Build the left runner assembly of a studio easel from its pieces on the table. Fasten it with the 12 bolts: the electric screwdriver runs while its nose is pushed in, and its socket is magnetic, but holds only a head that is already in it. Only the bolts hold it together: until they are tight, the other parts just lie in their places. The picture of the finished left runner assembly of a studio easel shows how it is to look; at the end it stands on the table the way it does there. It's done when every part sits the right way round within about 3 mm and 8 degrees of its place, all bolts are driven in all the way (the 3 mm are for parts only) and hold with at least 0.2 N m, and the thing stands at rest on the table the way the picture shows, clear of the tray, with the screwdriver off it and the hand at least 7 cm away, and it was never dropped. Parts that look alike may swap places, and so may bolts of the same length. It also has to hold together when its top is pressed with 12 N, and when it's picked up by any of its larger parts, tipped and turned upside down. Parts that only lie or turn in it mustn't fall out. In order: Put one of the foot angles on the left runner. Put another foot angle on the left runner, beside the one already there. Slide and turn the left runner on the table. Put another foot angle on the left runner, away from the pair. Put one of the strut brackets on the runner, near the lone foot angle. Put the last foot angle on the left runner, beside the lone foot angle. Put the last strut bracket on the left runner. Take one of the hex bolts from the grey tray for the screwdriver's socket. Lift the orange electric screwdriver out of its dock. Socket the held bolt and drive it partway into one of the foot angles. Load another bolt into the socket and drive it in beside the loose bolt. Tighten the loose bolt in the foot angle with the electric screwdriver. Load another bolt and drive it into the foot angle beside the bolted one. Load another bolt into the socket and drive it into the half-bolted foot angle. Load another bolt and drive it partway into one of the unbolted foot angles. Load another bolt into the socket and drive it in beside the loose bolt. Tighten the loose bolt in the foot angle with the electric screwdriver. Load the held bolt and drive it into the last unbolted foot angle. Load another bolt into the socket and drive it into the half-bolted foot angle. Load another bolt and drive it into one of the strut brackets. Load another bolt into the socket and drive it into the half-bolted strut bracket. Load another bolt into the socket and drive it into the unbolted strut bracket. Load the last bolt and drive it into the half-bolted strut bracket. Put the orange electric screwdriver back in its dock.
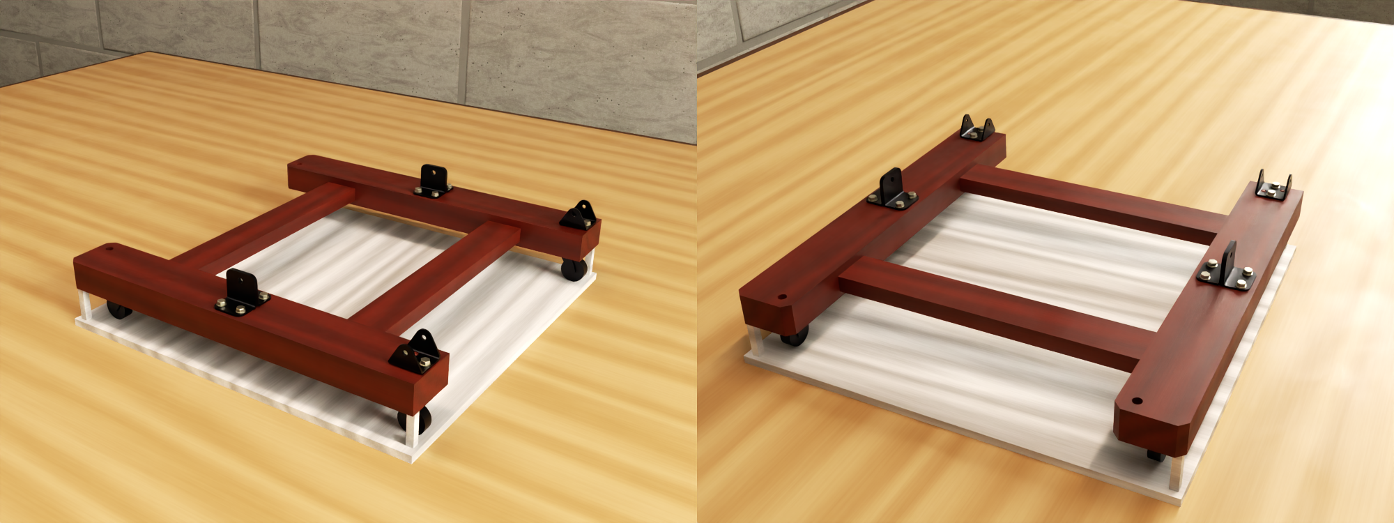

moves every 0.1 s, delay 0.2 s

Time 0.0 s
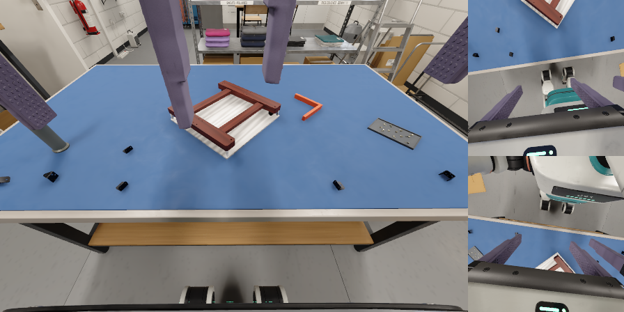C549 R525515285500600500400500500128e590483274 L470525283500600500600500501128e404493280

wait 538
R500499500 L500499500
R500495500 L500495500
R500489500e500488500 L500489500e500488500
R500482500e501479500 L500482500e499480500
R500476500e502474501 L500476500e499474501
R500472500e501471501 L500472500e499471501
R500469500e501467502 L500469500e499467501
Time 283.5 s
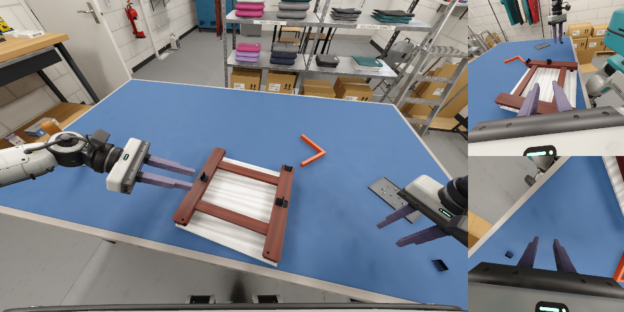C549 R604616283499600500454500589038e637538216 L471596314589546501502499400034e368543256

R547506483499515499500e492505475
R546506484500514499500
R540509485500513500500
R533510488500510499500e496502490
R522511492500507499500
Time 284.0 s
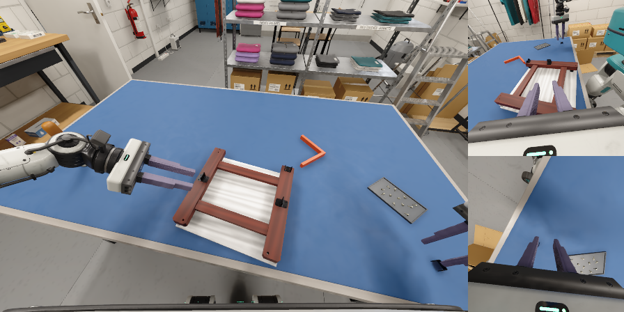C549 R630620274499600499480500598038e633541200 L471597314589546501502499400034e368543256

R512511496500504499500
R505510498
R501507499
R500504500
hold
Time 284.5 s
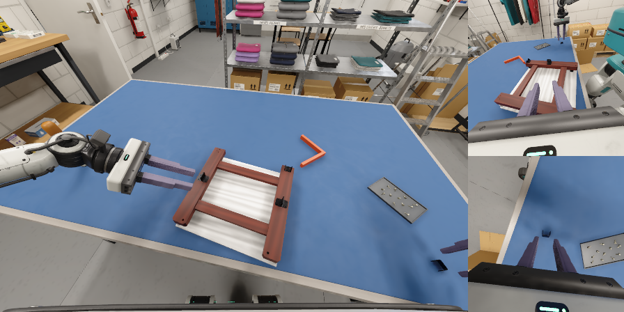C549 R640626270499600499492501600038e632541197 L471597314589546501502499400034e368543256

hold
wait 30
R500501500
R500504499
R500509499
R501513500
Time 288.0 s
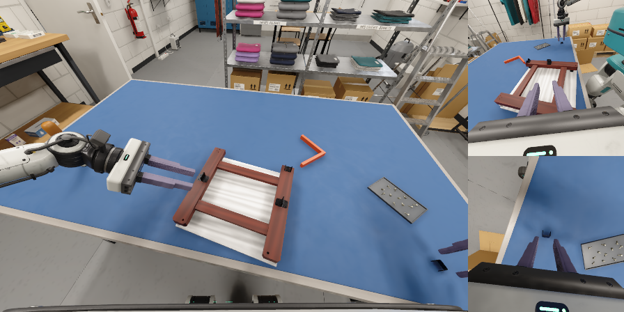C549 R640627270500600500492500600038e632541197 L471597314589546501502499400034e368543256

R501513500
R500511500e500503502
R500506500
R500502500
hold
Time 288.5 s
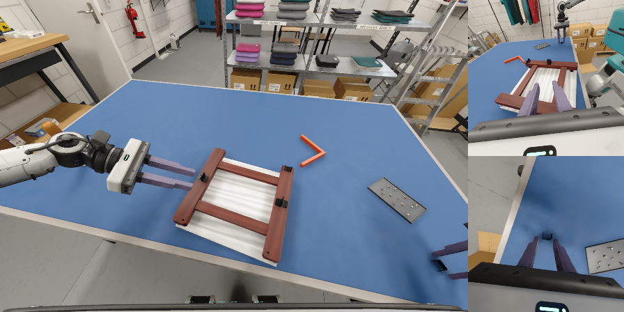C549 R640633269499600499492501600038e632542199 L471597314589546501502499400034e368543256

hold
R500500500500500500461
hold
hold
hold
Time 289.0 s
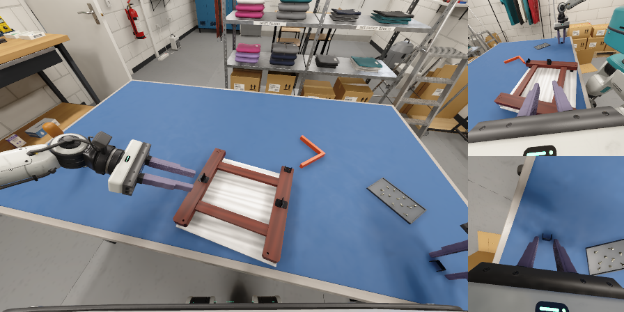C549 R640634269500600499492500600038e632543199 L471598314589546501502499400034e368543256

hold
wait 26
R500498500
R500495500
R499488500
R498481500
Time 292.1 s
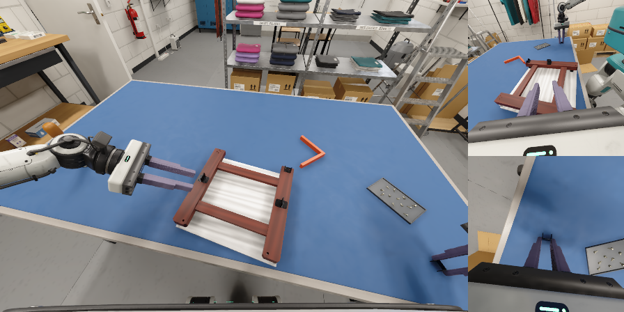C549 R640634269500600500492500600023e632543199 L471598314589546501502499400034e368543256

R495473501500500501500
R493465503499501502500e498502496
R491459504499501502500
R489456505500500502500
R485458505499500503500e502501505
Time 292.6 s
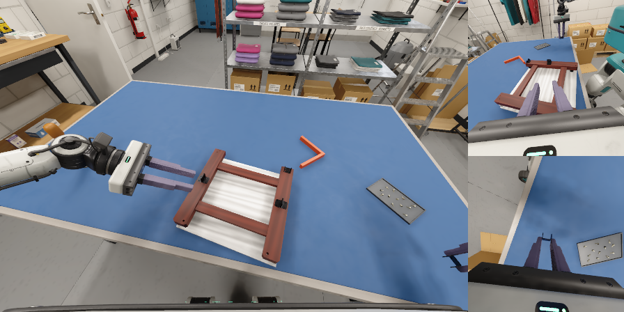C549 R638620270498600500493500600023e631544196 L471599314589546501502499400034e368544256

R481461507499500504500 Le499503498
R474470510500500505500
R466479511500500506500
R459488514499500508500
R454495516499501509500
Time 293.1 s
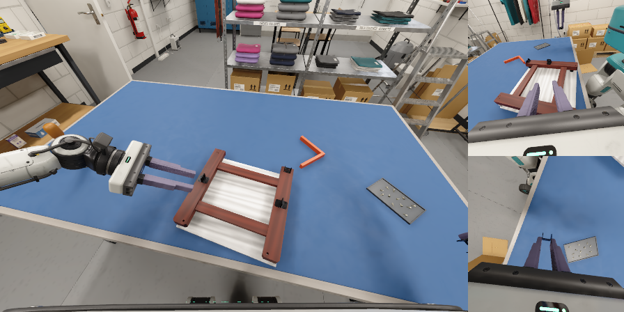C549 R627600274492600500493500600022e632544199 L471598314589546501502499400034e368544256

R451499517500501509500
R450499518500501509500
R450499518500501510500
R450500518500501510500e504497525
R450500518501501509500
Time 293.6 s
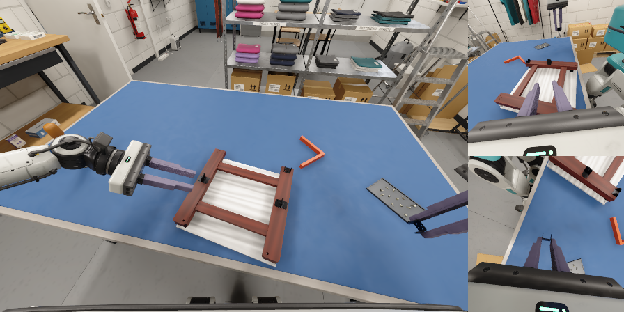C549 R601597283476597498494500600023e636541211 L471599314589546501502499400034e368544256

R451499519501501509500
R450499518500501510500 L503499500500500501500
R451500518500501510500 L508498500500500502500
R451500519501501509500 L517497500500500504500
R451499519501501509500 L525496500500500507500
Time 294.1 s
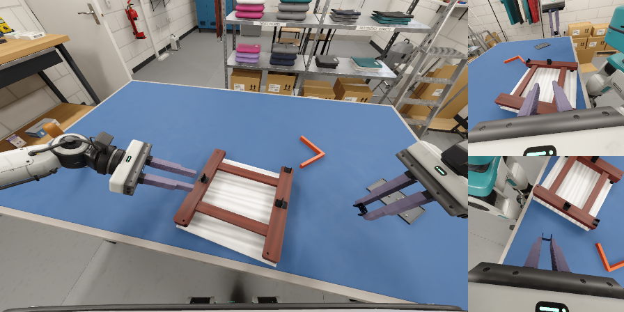C549 R574597293461592498496500600023e638537227 L472598314588547501502499400034e369544256

R451499519500501510500 L534494500500500510500
R452498519500501510500 L541493500500500512500
R452498520501501510500 L545492500500500512500e530470543
R452498520501502509500 L544492500500500512500
R453502518500502509500e486498535 L540494500500500511500
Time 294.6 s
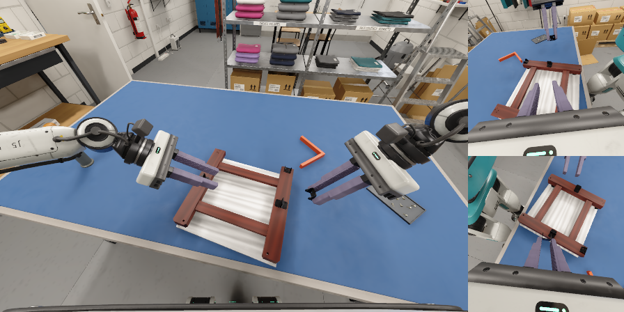C549 R547596302446584498497501600023e635533247 L490595314579561501501500400034e375538269

R455507517500501509500 L536498500500500509500
R461513515501501508500 L528503501500500506500
R469516513501501506500 L520507500500500504500
R479514510501501504500 L512506500
R488511506 L507504500
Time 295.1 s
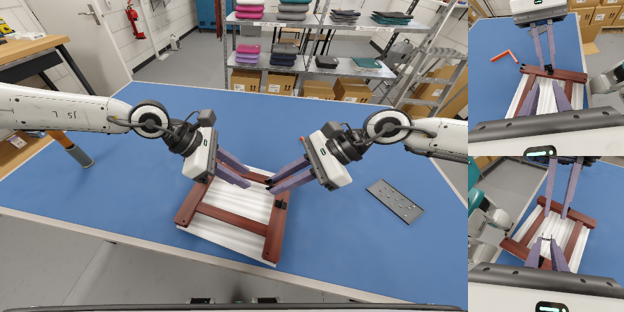C549 R523601310434575498498501600023e627535266 L509595314568573500501500400034e395523288

R495507503501501501500 L503503500
hold
hold
hold
hold
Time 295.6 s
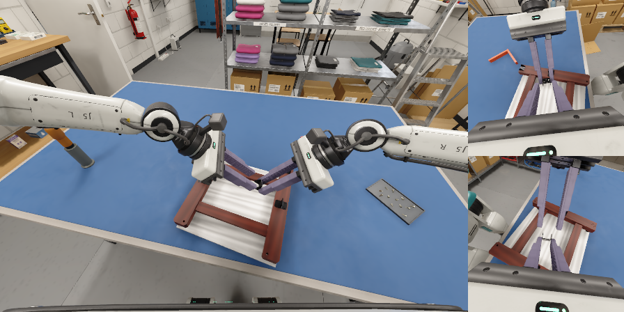C549 R519605313432573499499500600023e624538270 L512597314568574500501500400034e400522291

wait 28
L501502500
L503504499
L505506499
L506508499
L507508500
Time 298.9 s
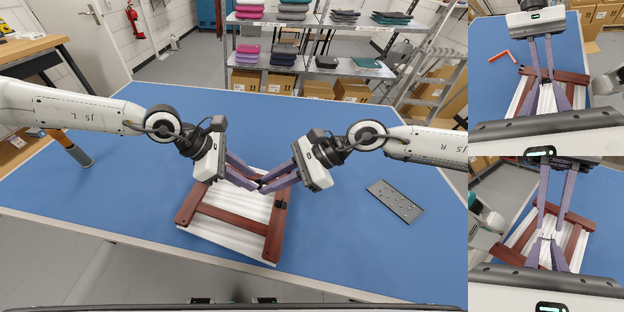C549 R519605313432573499499500600023e624538270 L513598314568574500501500400034e400522291

L506506500
L504505500
L502503500
L501501500
hold
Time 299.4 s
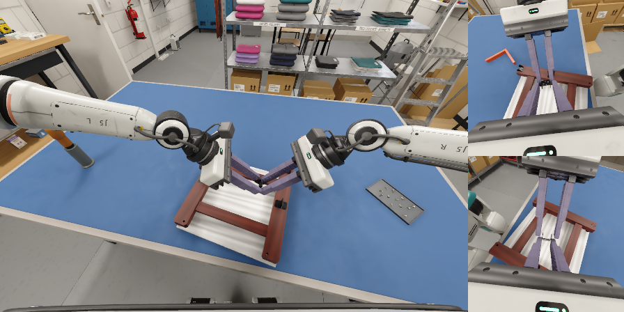C549 R519605313432573499499500600023e624538270 L515602314568574500501500400034e404523293

hold
L500500500500500500466
hold
hold
hold
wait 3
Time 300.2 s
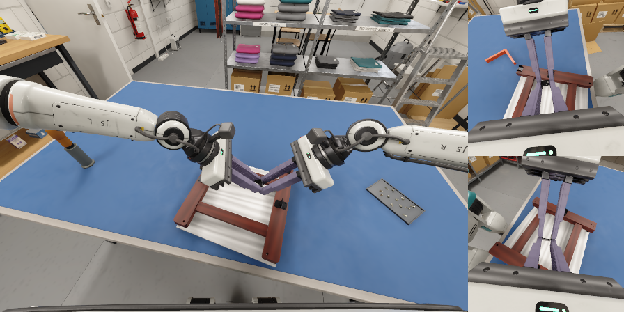C549 R519605313432573499499500600023e624538270 L516602314568574500501500400023e404523294

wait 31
R500500500500500500514
R500500500500500500509
hold
hold
R500499500
R502497500
R506494500
R513493500501499499500
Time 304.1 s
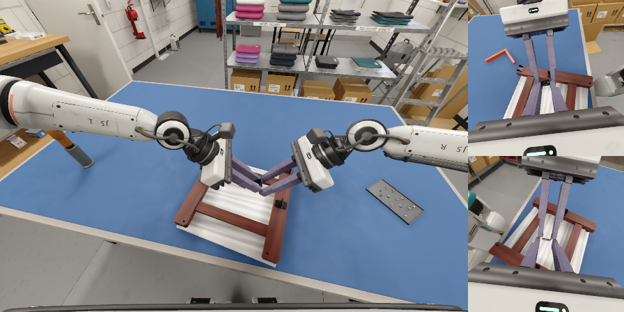C549 R519605313432573499499500600032e624538270 L516602314568574500501500400023e404523294

R520493501501498498500
R530495502503496496500 L498500502503502501500
R538499503505495494478 L496501506506504502500
R545505504506493492500 L494502511511507504500
R549510505506492491500 L492503515515510505500
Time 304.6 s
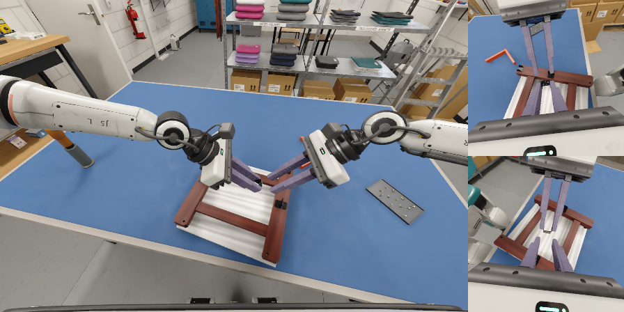C549 R528602313434575499496498600032e627537265 L515602314567574501500502400023e404523293

R551513505506491490500 L489504520519514507500
R551514504506490489500 L486504523522516508500
R551513505506490489500e505496487 L486503523523517509500
R552512505506491489500 L486503524523517510500
R552512506506491489500 L486504524522517511500
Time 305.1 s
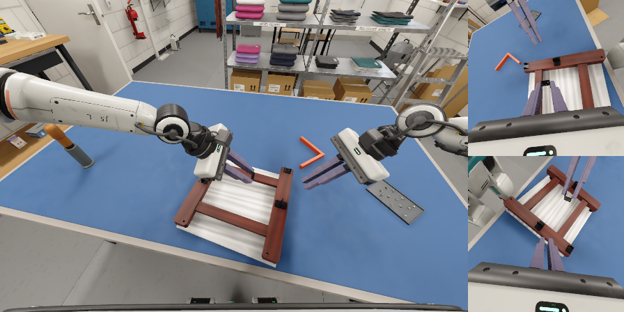C549 R555607316448585500479488597009e632537255 L510603323560579510477530408023e405520293

R551513506505490489500 L485504523521518512500
R551513505505490489500 L485503523520518513500
R551512505504490489500 L485503524520518513500
R552512505504489489500 L485503524519518514500
R552512506504489489500 L485503523518518515500
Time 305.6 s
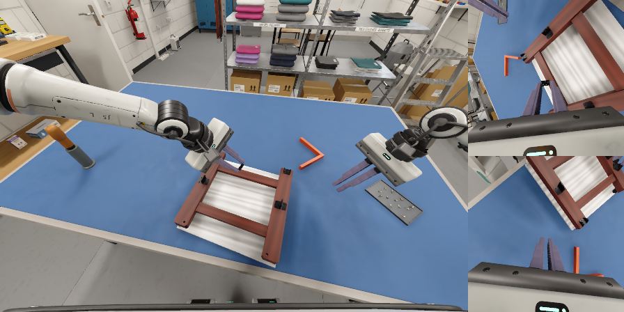C549 R583615319465594501459484590009e634537249 L503606336549583525440553440023e407517294

R552512506503490489500 L485503523517518516500e507499501
R552512506502490489500e500499501 L486503523517519517500e505503501
R551511505502489489500 L486503523516519517500
R550510506502489489500 L486502523515518517500e504504503
R548513504501490490500 L485503522514518518500
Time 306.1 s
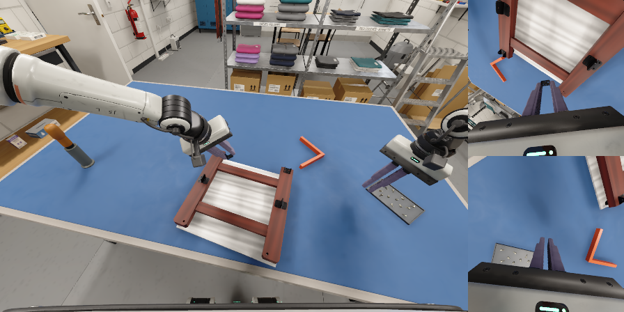C549 R612620321484599502439489578009e634537248 L495606348536585539412544485023e410514294

R542514504501491491500 L485504522513517519500e505505504
R533515503501493492500 L488505520511515517500e504509504
R523515502501495494500 L490508515509512513500
R512514501 L493511510506508509500
R504512501 L496514506503505505500e502512504
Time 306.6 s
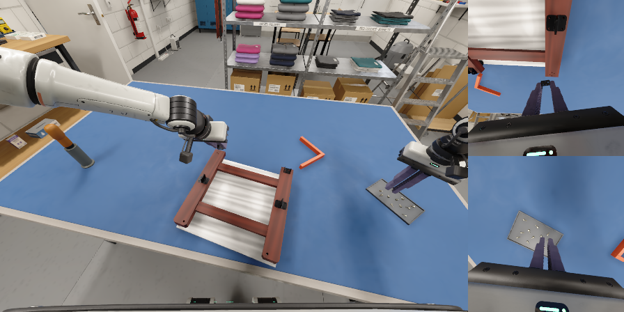C549 R636627324501600503425499566009e634537250 L488608360522584550404511524023e413517296

R500510500 L499515502501502502500
R500506500 L499513501e498516502
L500509500
L500506500500500500500
hold
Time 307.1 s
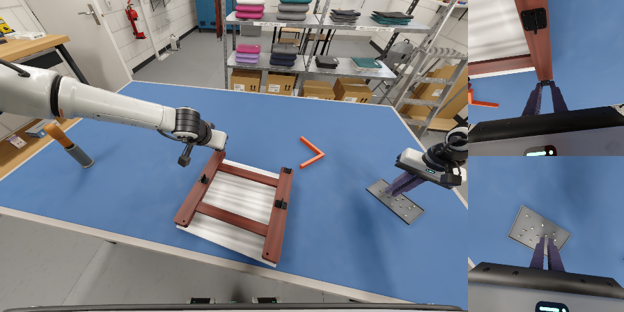C549 R639633324503600504423500564009e633539252 L486615363519582553405501533023e414522298

hold
hold
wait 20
L500502500
L500503500
L500505500
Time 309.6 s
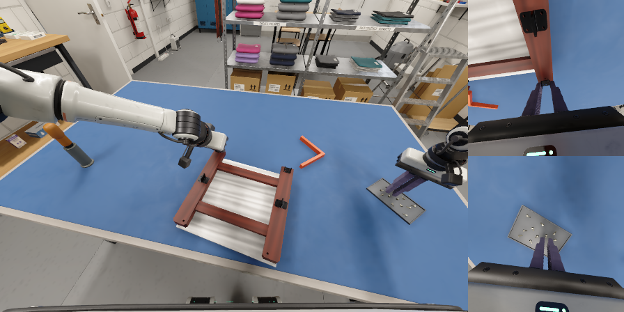C549 R639633324503600504423500564009e633539251 L486616363519582553405501533023e414524298

L500506499
L500505499
hold
hold
hold
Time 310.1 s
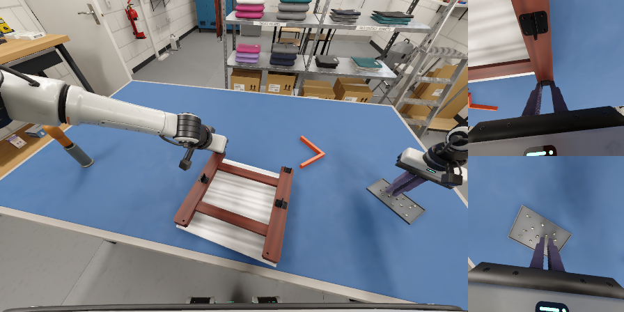C549 R639633324503600504423500564009e633539251 L486618363519582553405501533023e414525298

hold
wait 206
R500502500
R501504500
R501506499
R500506499
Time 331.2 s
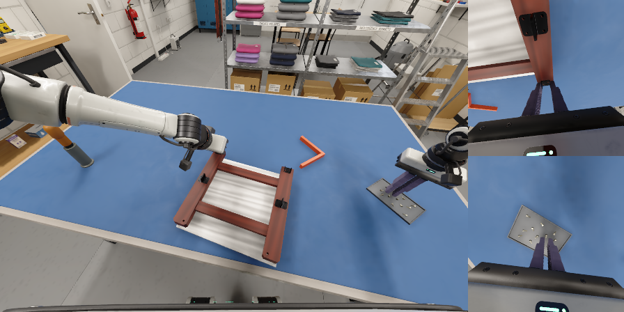C549 R639633324503600504423500564009e633539251 L486619363519582553405501533023e414525298

R500504500
R500502501
hold
hold
R500501500500500500491
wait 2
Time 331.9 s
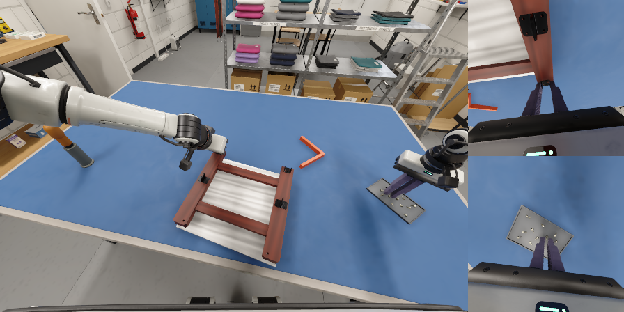C549 R639635324503600503423500564009e633539252 L486619363519582553405501533023e414525298

hold
hold
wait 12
L501501500500500500514
L501501500500500500511
hold
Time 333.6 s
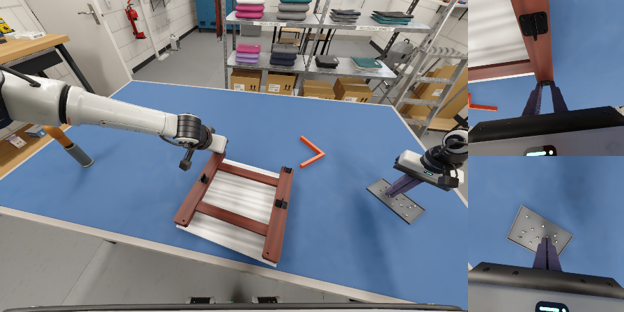C549 R639635324503600503423500564002e633539252 L486619363519582553405501533023e414525298

hold
hold
R500499500 L499497500
R500496500 L499493500
R496491500500501502500 L499486500
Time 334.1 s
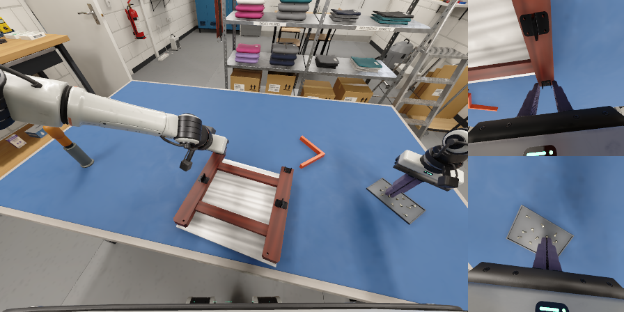C549 R639635324503600503423500564002e633539252 L486619363519582553405501533034e415526299

R490488499500503505500 L499479500
R480487498499506509500 L497471500500501501500
R470488498498509515500 L494463500500501502538e495474493
R459489497497512520500 L492458500500502504500
R451491496497515523500 L490455500499502505500
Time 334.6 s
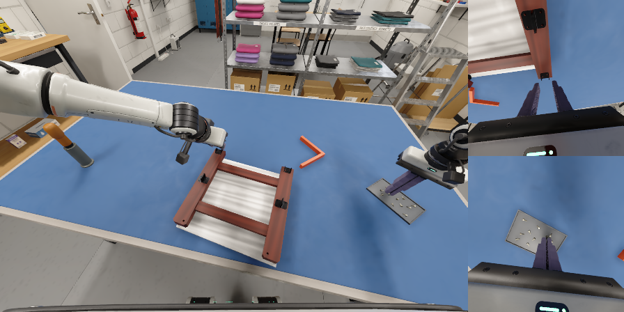C549 R634630324496600503427495568002e634538250 L485610363519582553406500533034e412520297

R448492495495516525500 L487454500499502505500
R448490495493515526500 L485453500499503506500e492474486
R448489496491514525500 L480459499499504508500
R448488496490513525500 L473467500499506510500
R448488495489512525500 L464480500497508514500
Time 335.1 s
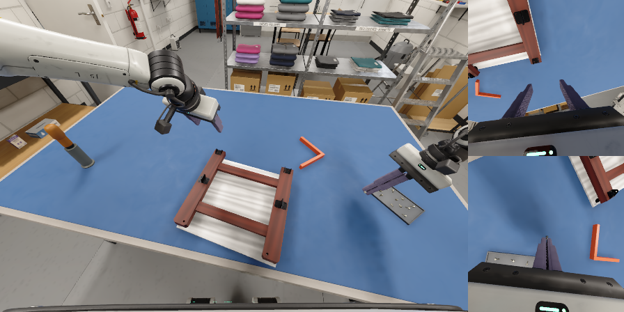C549 R609626321456590502454476586002e634540250 L479586363514584552407492537072e408506290

R449488495488512525500 L455490500496509517500
R450488495487511526500 L448496499496510519500
R450487495486509525500e495510509 L444499498495512520500e489495489
R456488496487507522500 L443500498493512521500
R464489497489506519500 L444500498492512521500
